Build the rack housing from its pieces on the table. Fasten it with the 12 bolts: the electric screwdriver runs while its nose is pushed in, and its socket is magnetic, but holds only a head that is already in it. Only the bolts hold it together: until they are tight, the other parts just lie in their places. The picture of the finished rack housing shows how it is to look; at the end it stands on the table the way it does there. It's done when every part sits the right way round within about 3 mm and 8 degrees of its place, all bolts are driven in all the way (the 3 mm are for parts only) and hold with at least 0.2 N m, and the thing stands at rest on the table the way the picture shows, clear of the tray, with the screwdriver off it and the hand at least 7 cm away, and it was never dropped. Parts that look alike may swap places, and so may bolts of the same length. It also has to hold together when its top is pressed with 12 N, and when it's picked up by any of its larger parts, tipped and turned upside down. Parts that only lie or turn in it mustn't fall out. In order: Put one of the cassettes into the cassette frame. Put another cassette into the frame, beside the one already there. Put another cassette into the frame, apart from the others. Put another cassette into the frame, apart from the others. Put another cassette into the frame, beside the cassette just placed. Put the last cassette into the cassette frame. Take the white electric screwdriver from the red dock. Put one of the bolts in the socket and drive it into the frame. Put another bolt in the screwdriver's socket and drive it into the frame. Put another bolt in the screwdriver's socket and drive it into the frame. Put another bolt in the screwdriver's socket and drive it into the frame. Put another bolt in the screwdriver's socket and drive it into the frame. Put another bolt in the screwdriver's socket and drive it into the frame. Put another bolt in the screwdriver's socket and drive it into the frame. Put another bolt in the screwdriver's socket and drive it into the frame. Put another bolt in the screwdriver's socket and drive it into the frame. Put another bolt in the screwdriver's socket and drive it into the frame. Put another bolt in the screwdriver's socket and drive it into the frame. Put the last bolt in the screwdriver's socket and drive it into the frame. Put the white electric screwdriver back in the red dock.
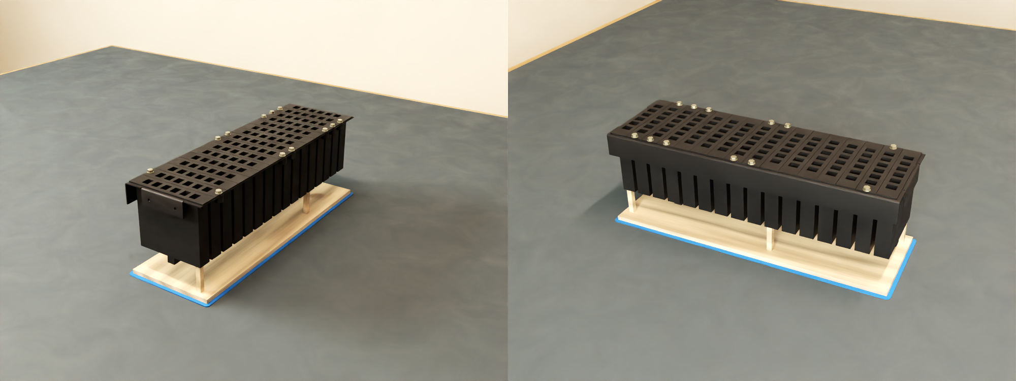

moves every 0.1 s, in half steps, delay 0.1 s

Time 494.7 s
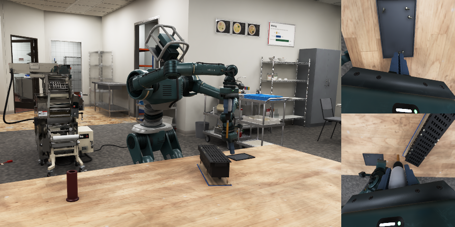C508 R579551648499600499430499429035e502497642 L592615679525597503521498402002e600542747

R550488531 L497464463503548446500
R532504518 L497464461499548445500
R515512508 L495464461493548447500
R506514503 L491462461489548448500e486474470
R502510500 L489460460484546452500
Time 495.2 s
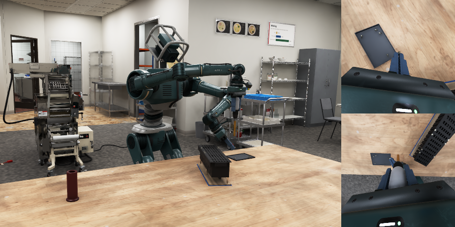C508 R588551654499600499430499429035e513500654 L591606669567572481474499404002e595536735

R500506500 L489462460480544453500
L487462460476544455500
R500500500 L485462460473544460500
L484468468476538467500e505514509
Re501494504 L489478476481528475500e509530521
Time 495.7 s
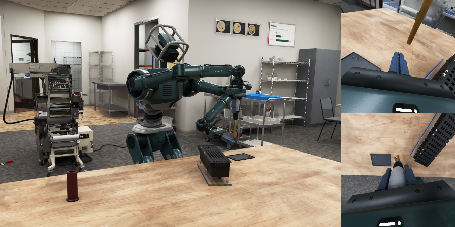C508 R588553654499600499430499429035e513501653 L588595658573532439436499423002e593531729

L496488487488516486500e510526519
L499492492
L501498496498502498500
L502500498
L502502500
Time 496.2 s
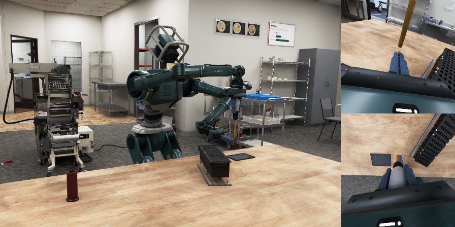C508 R588553654499600499430499429035e513500654 L587593655568521430428500430002e594536732

hold
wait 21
R498500502
R496502501
R496504503
R496506503
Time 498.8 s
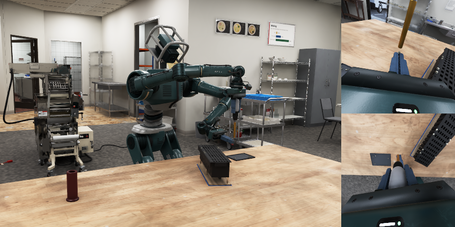C508 R588553655499600499430499429035e513500653 L587593655568521430428500430002e594536732

R496508503
R496506501 L500498500
R498504502
R500502502
R500504502
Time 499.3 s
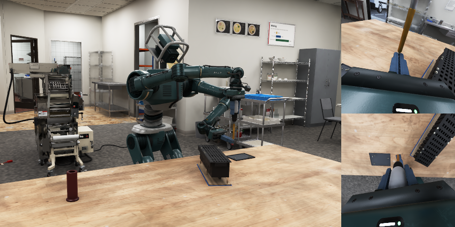C508 R587555655499600499430499429035e512501652 L587593655568521430428500430002e594536732

R500508502
R498510500
R498512500
R498514500 L500496498496500498500e499510504
R498512502 L500494498491500493500e499522508
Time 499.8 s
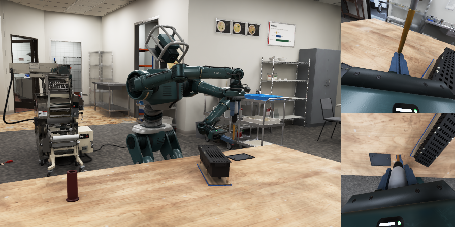C508 R587557655500600499430499429035e512501651 L587594655568522430428500430002e594536732

R500512502 L500494498487500488500e495530507
L500494498486500486500
R498510502 L502494498484500486500e491532505
L500494498486500486500e493538511
L502494500487500488500
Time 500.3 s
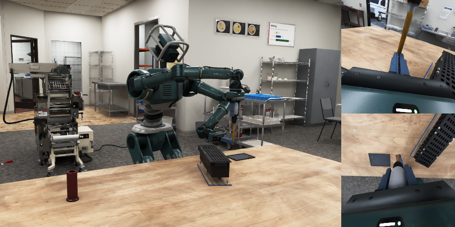C508 R587558655500600499430499429035e512501651 L587594655569508428428500430002e593544734

L500494500491500491500e495520505
R498506500 L500496500495500493500
hold
R498502500
R498502500500500502500
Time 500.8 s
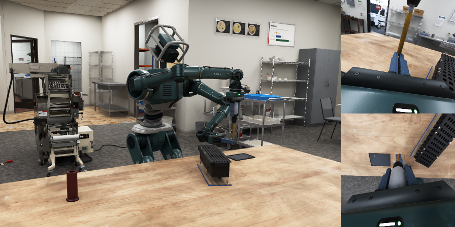C508 R587557656500600499430499429035e512501651 L588593655570499428428501430003e592548736

R500500500
L500496500
hold
hold
hold
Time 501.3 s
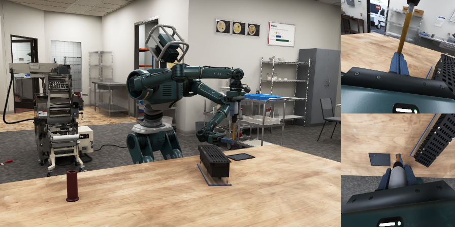C508 R587557655499600499430499429035e512501651 L588593655570499428428501430002e592548736

hold
hold
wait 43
R498502500
R498500500
R498498500 L500498500
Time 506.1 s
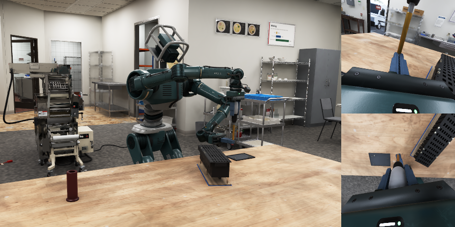C508 R587557655499600499430499429035e512501651 L588593655570499428428501430002e592548736

R500498500
R500498500 L500500500500500500507
hold
hold
hold
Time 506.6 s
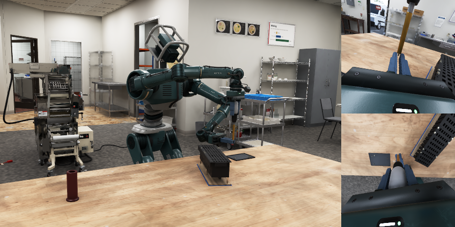C508 R587556655499600499430499429035e512501651 L588593655570499428428501430007e592548736

R498496500
R498492500
R496484499 L498502502
R488476496 L498504504
R473478488 L497506506502498502504
R450488479e451476455 L497510510507492507500
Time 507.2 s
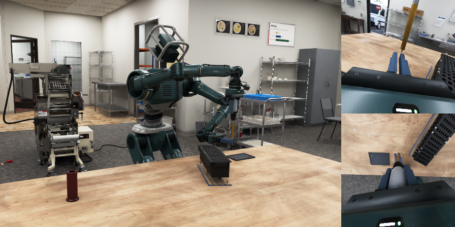C508 R585553655499600499430498429035e511499650 L587593655570499428428501430007e592549736

R429498471 L502516516514484516500
R414502465 L509522521521474527500
R410504464e415486441 L517526526527466538500
R412504464 L518528529529460544500
R414506465 L517528528526460548500
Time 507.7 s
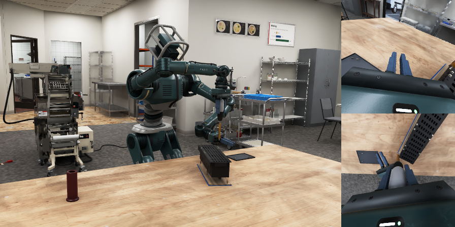C508 R564553646500600499430499429035e492494635 L590599661580529448446499416011e592550737

R414506465e418498465 L514528530524460549500
R420508467 L514526530520460551500
R433514475 L510524530516460550500
R454518482 L509522527511460552500
R477522491 L507524527507460555500
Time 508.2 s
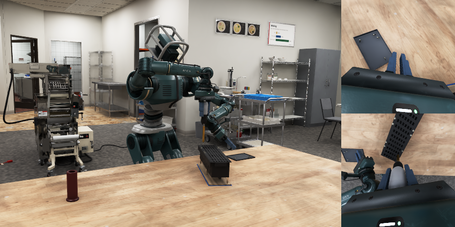C508 R543556637499600499430499429035e471495625 L592606669568572487482499402011e592552739

R492520497 L505524527503458557500
R498512500 L503522525497458556500
R500506500 L503522523493458556500
R500504500 L504520519489458555500
L502520514488464547500
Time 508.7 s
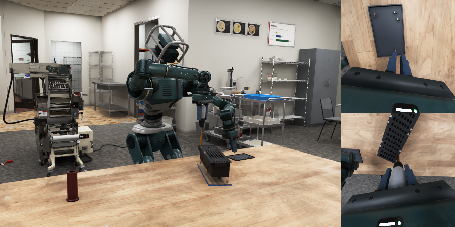C508 R541561636499600499430499429035e468497624 L593612675522598503523498403011e594556746

R500502500 L501524510492476531500
L501524504494486517500
L502520500497494508500
L502514500
R500504498
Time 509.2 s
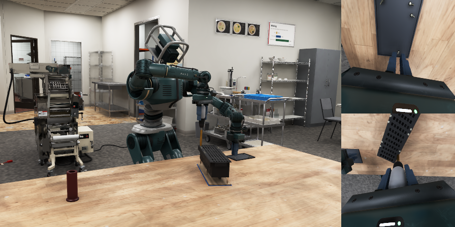C508 R541561637499600499430498429035e468497624 L594617677499600499540499408011e594560752

hold
hold
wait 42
R502502500 L500504500
R504502501e504494502 L502510500500502500500
L502516500
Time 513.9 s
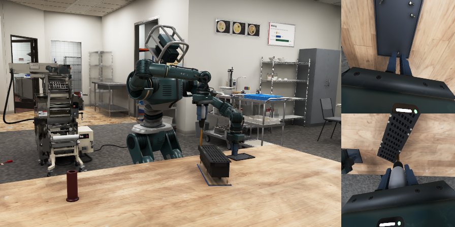C508 R541561636499600499430499429035e468497624 L594618677500600499540499408011e594561752

R502498500 L502518500500504500500
R502496502 L500516500
R504498502 L500512500
hold
R500500500 L500504500
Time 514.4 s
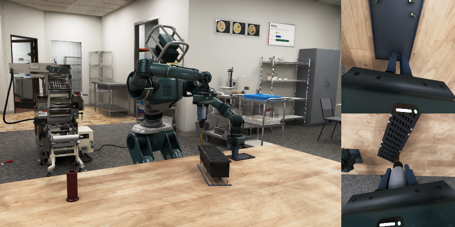C508 R542561637498600499430498429035e469497624 L594622677500600499537499407011e593562752

R498504498
R496506498 L500502500500500500497
R498506500 L500502500500500500507
R498510500 L500502500500500500497
R498512500
